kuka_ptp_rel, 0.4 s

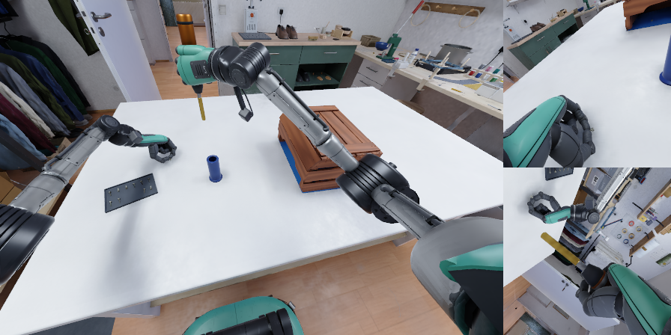R joints 67 23 -42 99 37 -47 -74, 683 0 1088, 99 1 -13, -3 99 -15, 0, tips 35 63 103, 20 37 68, 5 36 68, -9 32 64, -22 30 61. L joints 72 19 -45 36 81 -63 -39, 686 162 767, -15 -18 -97, -75 66 -1, 0, tips 18 -39 106, 20 -52 108, 6 -44 65, -10 -42 58, -21 -41 52. Torso joints 198. Base. Head -14 37. Camera 162 -21 1244, 65 -19 -74, -23 -97 4

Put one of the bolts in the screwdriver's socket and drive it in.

R: PTP_REL {A1 0.68, A2 -10.51, A3 -5.79, A4 -7.52, A5 -11.70, A6 2.10, A7 6.35}
L: PTP_REL {A1 -5.31, A2 4.29, A3 6.68, A4 7.60, A5 6.52, A6 -0.42, A7 7.02}
